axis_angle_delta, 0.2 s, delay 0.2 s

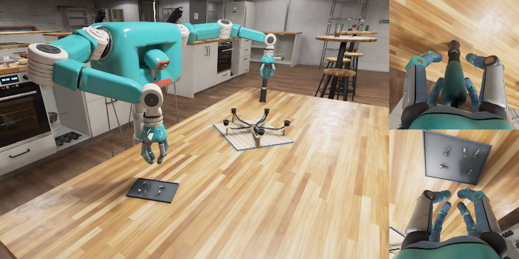R 426 -371 86, 0 0 -100, -97 24 0, 22, tips 0 -18 123, 17 0 123, 0 18 123, -18 0 123. L 418 693 181, 0 0 -100, 95 -30 0, 62, tips 0 38 123, 38 0 123, 0 -37 123, -37 0 123. Base. Camera 930 -890 512, -51 76 -41, 83 56 0

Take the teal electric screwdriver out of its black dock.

right position: 0.0 0.0 0.0; gripper: 2.2; thumb: 0.0 0.0 0.0; index: 0.0 0.0 0.0; middle: 0.0 0.0 0.0; ring: 0.0 0.0 0.0
left position: 0.1 0.1 -1.0; gripper: 6.2; thumb: 0.0 0.0 0.0; index: 0.0 0.0 0.0; middle: 0.0 0.0 0.0; ring: 0.0 0.0 0.0
